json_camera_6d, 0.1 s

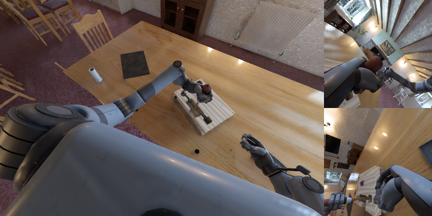R 378 138 524, -75 -59 30, 55 -28 79, 0, tips 18 39 107, 24 50 109, 6 43 72, -13 41 64. L 205 -19 501, 7 87 -49, -100 7 -2, 0, tips 38 -58 105, 24 -36 71, 6 -35 71, -12 -31 66. Base. Head 21 62. Camera 648, 0 -47 -88
{"right": {"position": [0.378, 0.138, 0.524], "rotation": [0.380, -0.755, -0.535, 0.546, -0.283, 0.788], "gripper": 0.000, "thumb": [0.018, 0.039, 0.107], "index": [0.024, 0.050, 0.109], "middle": [0.006, 0.043, 0.072], "ring": [-0.013, 0.041, 0.064]}, "left": {"position": [0.205, -0.019, 0.501], "rotation": [-0.021, -0.492, -0.870, -0.997, 0.072, -0.017], "gripper": 0.000, "thumb": [0.038, -0.058, 0.105], "index": [0.024, -0.036, 0.071], "middle": [0.006, -0.035, 0.071], "ring": [-0.012, -0.031, 0.066]}, "base": [0.000, 0.000, 0.000], "head": [0.366, 1.086]}

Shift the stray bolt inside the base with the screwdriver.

{"right": {"position": [0.378, 0.138, 0.523], "rotation": [0.380, -0.755, -0.535, 0.547, -0.284, 0.788], "gripper": 0.000, "thumb": [0.018, 0.040, 0.107], "index": [0.024, 0.050, 0.108], "middle": [0.006, 0.043, 0.072], "ring": [-0.013, 0.041, 0.064]}, "left": {"position": [0.205, -0.020, 0.497], "rotation": [-0.021, -0.488, -0.873, -0.997, 0.072, -0.016], "gripper": 0.000, "thumb": [0.037, -0.065, 0.102], "index": [0.025, -0.044, 0.056], "middle": [0.007, -0.043, 0.057], "ring": [-0.013, -0.041, 0.054]}, "base": [0.000, 0.000, 0.000], "head": [0.366, 1.086]}
